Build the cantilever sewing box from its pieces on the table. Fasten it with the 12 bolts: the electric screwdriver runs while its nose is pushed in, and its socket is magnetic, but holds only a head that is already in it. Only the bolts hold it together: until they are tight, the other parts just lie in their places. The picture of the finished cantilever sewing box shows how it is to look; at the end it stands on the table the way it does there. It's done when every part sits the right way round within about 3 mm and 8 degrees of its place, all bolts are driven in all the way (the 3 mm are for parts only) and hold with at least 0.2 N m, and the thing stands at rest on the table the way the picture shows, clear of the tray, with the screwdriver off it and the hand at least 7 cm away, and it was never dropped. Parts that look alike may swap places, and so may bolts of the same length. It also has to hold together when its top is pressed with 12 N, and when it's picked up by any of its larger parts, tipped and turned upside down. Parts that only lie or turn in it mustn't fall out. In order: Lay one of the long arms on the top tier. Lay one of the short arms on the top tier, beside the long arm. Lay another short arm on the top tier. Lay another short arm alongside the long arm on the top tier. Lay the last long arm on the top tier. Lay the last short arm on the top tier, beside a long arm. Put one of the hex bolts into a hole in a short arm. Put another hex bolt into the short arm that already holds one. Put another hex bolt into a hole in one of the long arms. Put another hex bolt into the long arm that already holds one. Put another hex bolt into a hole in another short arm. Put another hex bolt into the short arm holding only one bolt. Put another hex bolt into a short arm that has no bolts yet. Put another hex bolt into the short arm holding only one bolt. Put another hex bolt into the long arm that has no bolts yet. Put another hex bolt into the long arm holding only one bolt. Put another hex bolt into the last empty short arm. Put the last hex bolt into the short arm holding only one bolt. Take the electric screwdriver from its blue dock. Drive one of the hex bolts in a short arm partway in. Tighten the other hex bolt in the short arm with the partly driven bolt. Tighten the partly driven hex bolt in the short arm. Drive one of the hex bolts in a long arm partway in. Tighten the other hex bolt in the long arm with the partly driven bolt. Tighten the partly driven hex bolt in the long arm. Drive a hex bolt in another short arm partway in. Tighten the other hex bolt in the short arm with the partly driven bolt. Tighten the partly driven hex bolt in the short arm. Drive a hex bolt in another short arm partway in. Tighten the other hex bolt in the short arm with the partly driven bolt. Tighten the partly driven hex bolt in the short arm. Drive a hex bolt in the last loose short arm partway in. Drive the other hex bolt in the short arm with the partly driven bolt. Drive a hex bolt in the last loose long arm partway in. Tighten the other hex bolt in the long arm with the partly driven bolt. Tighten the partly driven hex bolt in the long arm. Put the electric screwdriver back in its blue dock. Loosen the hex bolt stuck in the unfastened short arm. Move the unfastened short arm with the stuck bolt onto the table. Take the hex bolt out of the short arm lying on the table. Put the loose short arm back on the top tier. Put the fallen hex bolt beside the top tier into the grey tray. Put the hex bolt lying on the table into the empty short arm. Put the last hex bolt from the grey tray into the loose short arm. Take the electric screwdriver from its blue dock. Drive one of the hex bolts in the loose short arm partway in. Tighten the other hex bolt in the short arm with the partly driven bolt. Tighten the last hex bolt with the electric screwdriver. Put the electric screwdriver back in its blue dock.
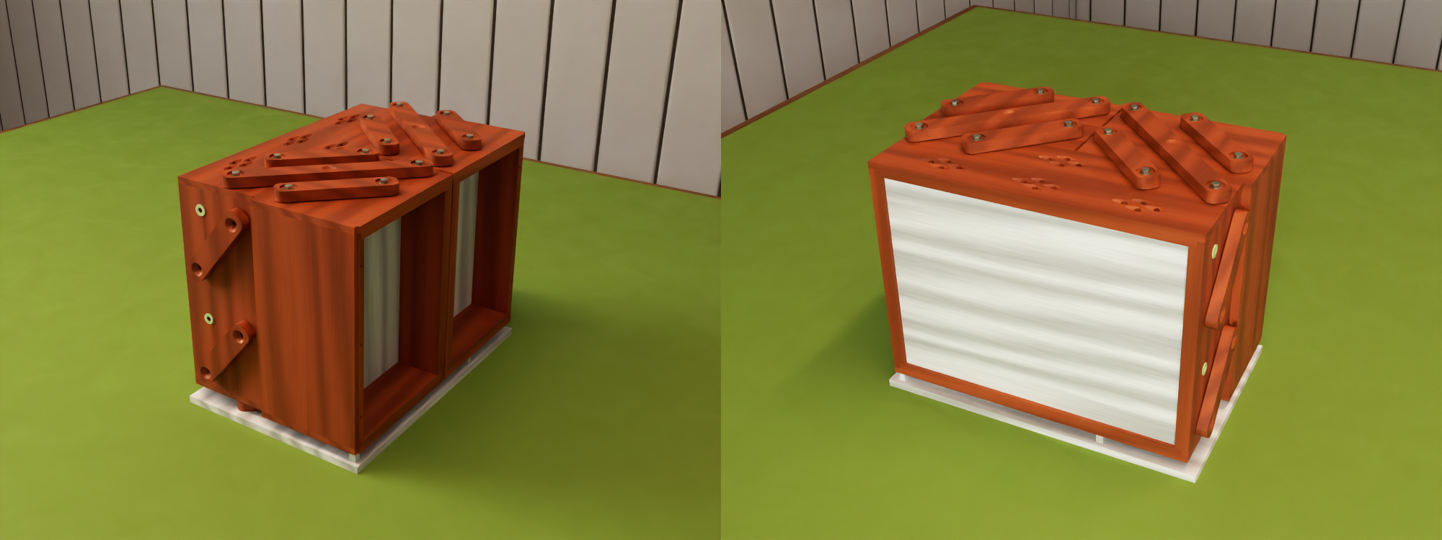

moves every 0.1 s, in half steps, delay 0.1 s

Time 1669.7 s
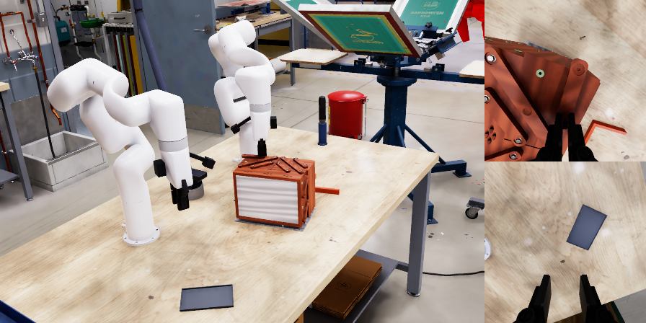C523 R446658557500600499544499410034e369591631 L505673677499600499503501600006e474590776

hold
hold
hold
hold
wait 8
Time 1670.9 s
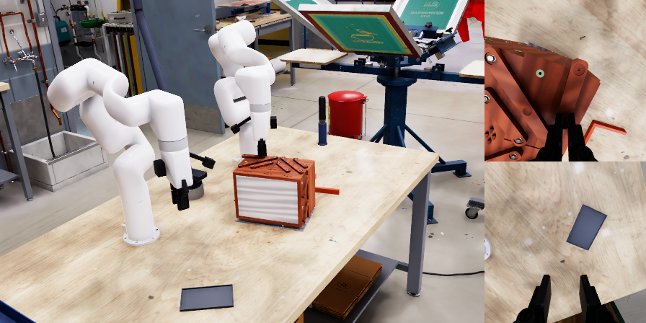C523 R446658557500600499544499410034e369591631 L505673677499600499503501600006e474590776

hold
hold
hold
L500498498498504498500
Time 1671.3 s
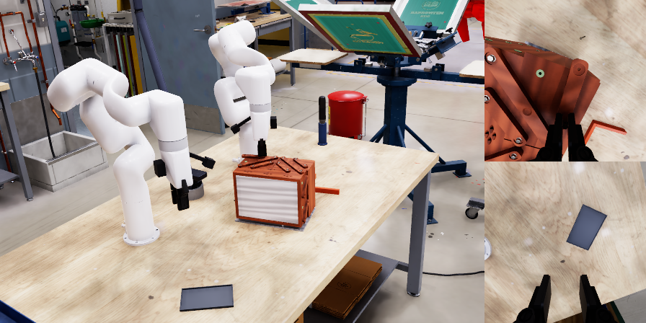C523 R446658557500600499544499410034e369591631 L505673677499600499503501600006e474590776

L500498498498514498500
L500498498500524500500
L502498498500532500500
L500498498500534500500
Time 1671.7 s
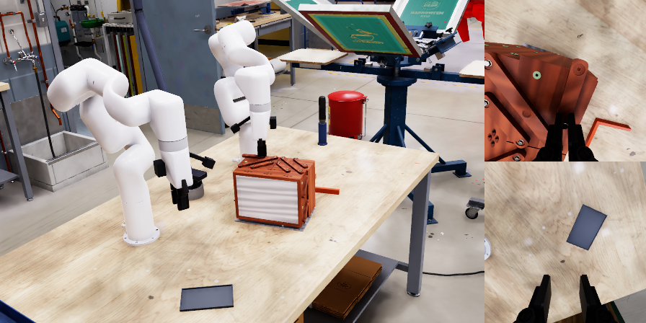C523 R446658557500600499544499410034e369591631 L505673677499600499512501599006e475590777

L500498498498534500500
L500498498498530500500
hold
hold
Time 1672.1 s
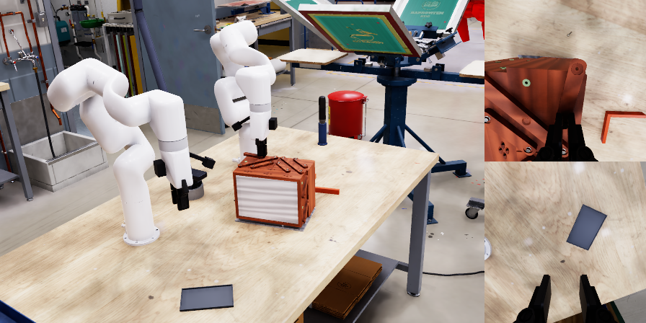C523 R446658557500600499544499410034e369591631 L505673677498600499535501594006e476589777

hold
hold
hold
hold
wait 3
